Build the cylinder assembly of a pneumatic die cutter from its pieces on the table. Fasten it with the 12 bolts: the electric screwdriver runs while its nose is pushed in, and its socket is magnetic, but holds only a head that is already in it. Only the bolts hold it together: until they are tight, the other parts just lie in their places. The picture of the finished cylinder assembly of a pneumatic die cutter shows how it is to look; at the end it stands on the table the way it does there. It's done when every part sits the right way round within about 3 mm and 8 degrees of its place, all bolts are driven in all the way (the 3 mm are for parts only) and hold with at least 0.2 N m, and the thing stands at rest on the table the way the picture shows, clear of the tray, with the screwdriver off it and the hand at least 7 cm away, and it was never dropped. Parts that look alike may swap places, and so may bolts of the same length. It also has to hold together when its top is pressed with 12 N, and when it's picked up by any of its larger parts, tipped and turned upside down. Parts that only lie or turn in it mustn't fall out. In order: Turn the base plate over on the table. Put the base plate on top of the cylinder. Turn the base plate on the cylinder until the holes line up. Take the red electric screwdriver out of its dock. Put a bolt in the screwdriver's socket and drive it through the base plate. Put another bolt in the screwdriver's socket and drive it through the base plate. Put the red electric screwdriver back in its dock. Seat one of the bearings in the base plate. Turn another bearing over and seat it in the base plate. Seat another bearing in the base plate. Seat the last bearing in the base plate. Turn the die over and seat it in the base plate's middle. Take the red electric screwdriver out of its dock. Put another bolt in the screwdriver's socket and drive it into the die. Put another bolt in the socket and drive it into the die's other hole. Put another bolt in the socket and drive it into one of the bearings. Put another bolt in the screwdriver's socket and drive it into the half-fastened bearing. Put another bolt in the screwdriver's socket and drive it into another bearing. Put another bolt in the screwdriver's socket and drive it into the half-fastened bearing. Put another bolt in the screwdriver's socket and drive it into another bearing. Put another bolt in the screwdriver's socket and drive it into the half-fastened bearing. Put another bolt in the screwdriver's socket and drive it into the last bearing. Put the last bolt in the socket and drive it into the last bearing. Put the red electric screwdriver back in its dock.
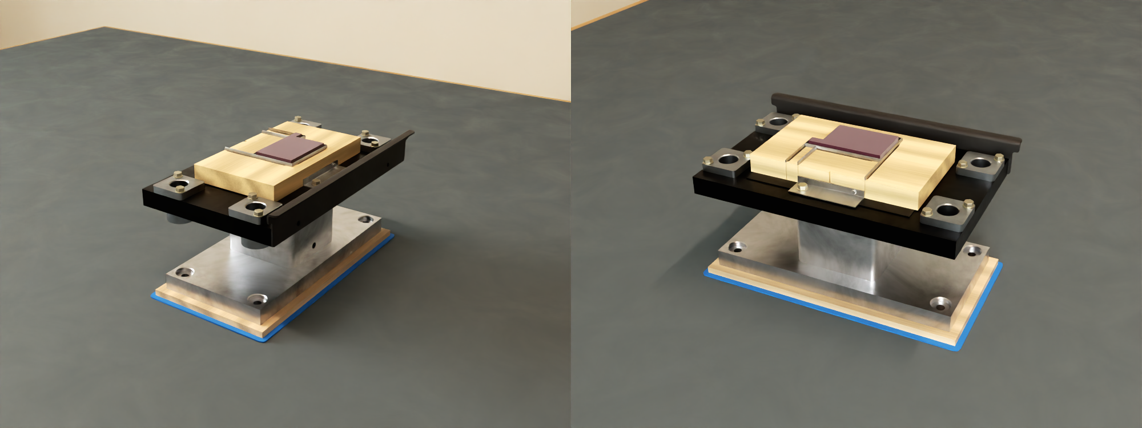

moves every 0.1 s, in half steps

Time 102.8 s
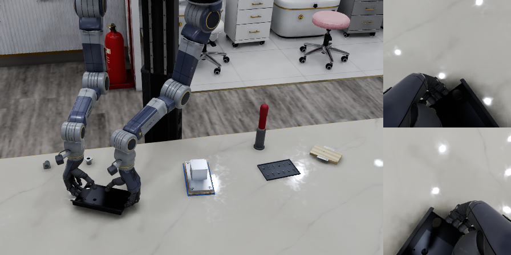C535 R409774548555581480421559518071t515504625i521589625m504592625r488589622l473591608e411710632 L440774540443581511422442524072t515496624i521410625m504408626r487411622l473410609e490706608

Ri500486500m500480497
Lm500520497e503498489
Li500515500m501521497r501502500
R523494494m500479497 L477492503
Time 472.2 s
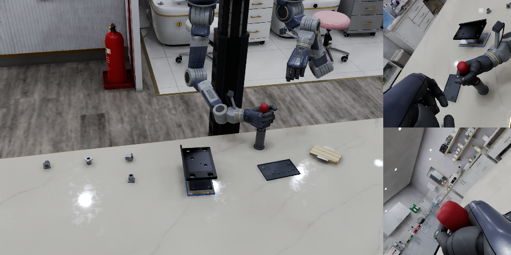C535 R594744639595489530529490405000t535562603i520535571m505536569r491532563l478531560e510749721 L608717658500600500547500588006t518468606i518438608m507456574r490460566l479461560e655727713

R497490503
Rm501508491
hold
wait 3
R500500500
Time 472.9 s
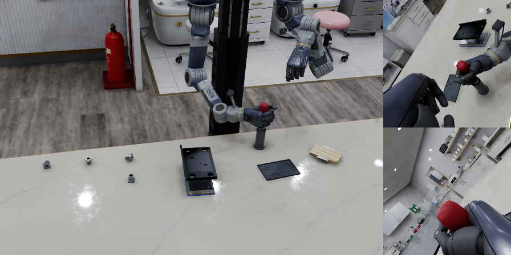C535 R594743639595489530529490405000t535562603i520535571m506536568r491532563l478531560e510749721 L608717658500600500547500588006t518468606i518438608m507456574r490460566l479461560e655727713

R500502497
R501504499
R504504501m500508491
R504504504
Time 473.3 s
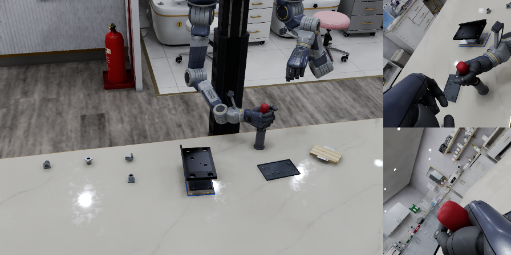C535 R594744639595489529528491405000t535562603i520535571m506536568r491532563l478531560e510749720 L608717658500600500547500588006t518468606i518438608m507456574r490460566l479461560e655727713

R501506507
R500504508500500500500
R499504510
R496504510
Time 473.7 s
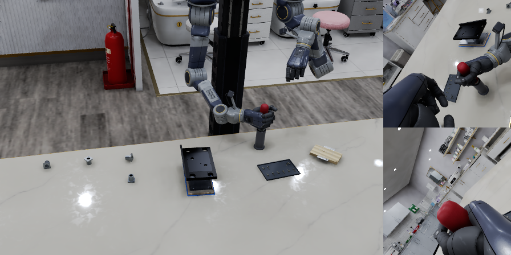C535 R594744639595489529528490405000t535562603i520535571m506536568r491532563l478531560e510749721 L608717658500600500547500588006t518468606i518438608m507456574r490460566l479461560e655727713

R494504508
R493504507
R492504503m499508491
R492504500
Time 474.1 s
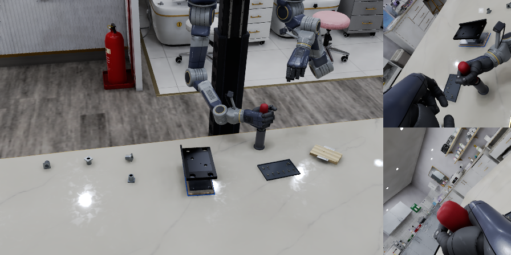C535 R594744640595489531530489405000t535562603i520535571m505536568r491532563l478531561e510749721 L608717658500600500547500588006t518468606i518438608m507456574r490460566l479461560e655727713

R494506497
R496506496
R497504494
R499504496
